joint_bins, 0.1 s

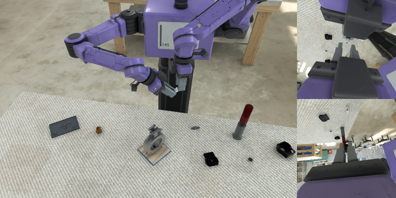R joints 88 48 97 111 -37 -74 -26, 423 -14 319, -18 68 -71, -97 -25 1, 13. L joints 151 9 48 105 -9 -76 3, 414 20 356, 0 0 -100, -96 -26 0, 27. Torso joints 785. Camera 1136 -5 1008, -69 -10 -72, -12 99 -3

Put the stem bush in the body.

128 128 128 128 128 128 128 0 127 127 128 128 127 130 128 73 128
